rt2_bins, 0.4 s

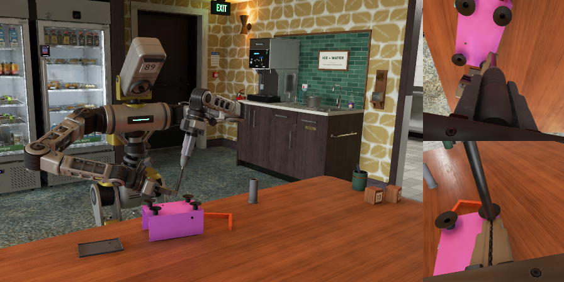R 450 -13 935, 26 89 -38, 96 -24 9, 1. L 449 41 1086, 2 -29 -96, 99 -12 5, 32. Base. Camera 1692 -629 1411, -83 52 -20, 53 85 2

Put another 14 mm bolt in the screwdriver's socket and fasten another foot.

0 128 128 128 128 128 128 255 128 128 129 128 128 128 204 128 128 128
